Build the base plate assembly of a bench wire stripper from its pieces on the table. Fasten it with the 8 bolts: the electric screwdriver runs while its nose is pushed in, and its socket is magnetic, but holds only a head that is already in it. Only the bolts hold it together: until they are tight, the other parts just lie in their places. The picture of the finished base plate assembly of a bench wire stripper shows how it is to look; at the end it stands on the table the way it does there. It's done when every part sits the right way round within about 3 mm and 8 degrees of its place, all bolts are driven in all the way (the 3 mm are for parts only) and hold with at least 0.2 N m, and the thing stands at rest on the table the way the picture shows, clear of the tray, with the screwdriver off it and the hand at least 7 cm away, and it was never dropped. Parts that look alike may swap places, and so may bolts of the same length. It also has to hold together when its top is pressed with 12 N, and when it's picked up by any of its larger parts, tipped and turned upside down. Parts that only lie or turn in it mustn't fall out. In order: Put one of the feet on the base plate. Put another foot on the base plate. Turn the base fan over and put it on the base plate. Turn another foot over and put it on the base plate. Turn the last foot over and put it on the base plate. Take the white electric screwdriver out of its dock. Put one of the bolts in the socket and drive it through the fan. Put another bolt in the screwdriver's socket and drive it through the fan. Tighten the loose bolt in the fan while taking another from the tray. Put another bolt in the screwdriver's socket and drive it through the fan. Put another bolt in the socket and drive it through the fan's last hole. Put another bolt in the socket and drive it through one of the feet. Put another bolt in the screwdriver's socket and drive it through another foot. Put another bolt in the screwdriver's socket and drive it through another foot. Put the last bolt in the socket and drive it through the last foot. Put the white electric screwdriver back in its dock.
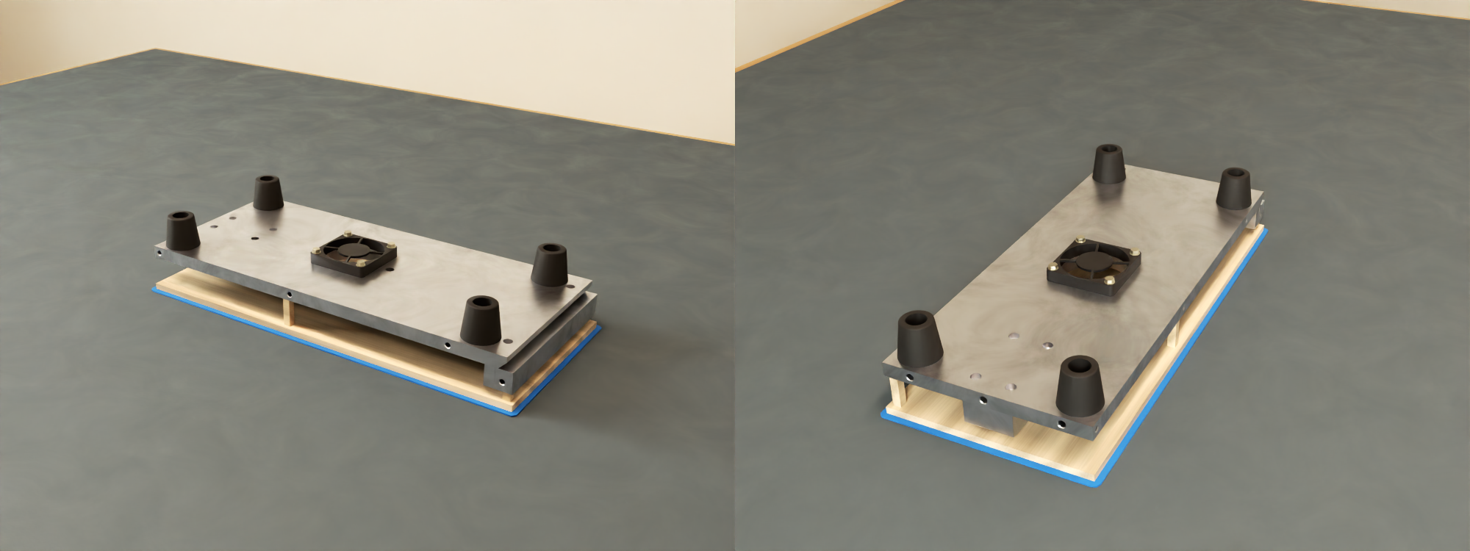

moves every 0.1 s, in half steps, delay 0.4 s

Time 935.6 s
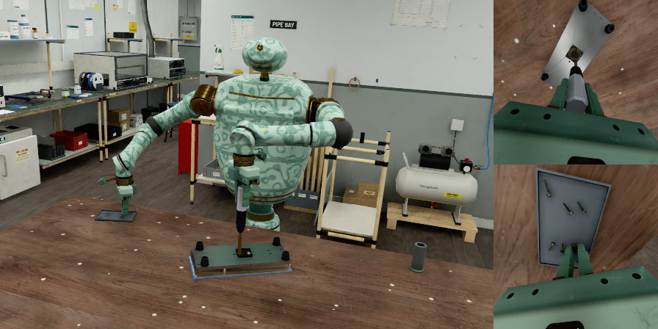C517 R386687679501600500459500591010e404608745 L503632583500600500555500417029e574573593

hold
hold
hold
hold
hold
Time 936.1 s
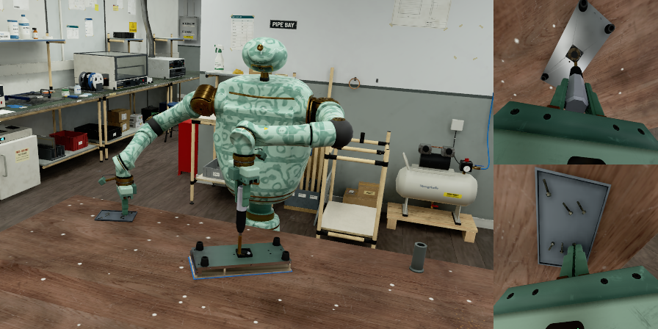C517 R386687679501600500459500591002e405608745 L503632583500600500555500417029e574573593

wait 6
L500498500
L500490500
L500486500
L500492500
L498502500
L498504499
L500502498
hold
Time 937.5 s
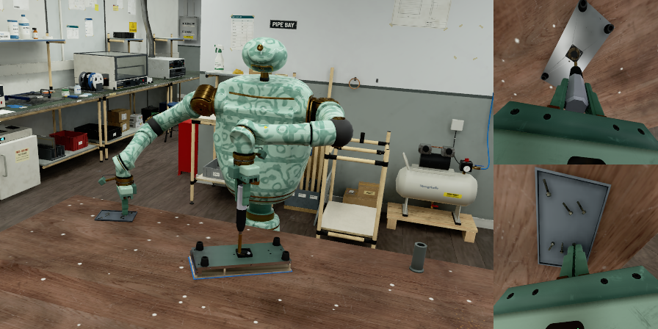C517 R386687679501600500459500591002e405608745 L503630583501600500555500417029e574572593

L504502499
L504500501
L503500503
L501500506
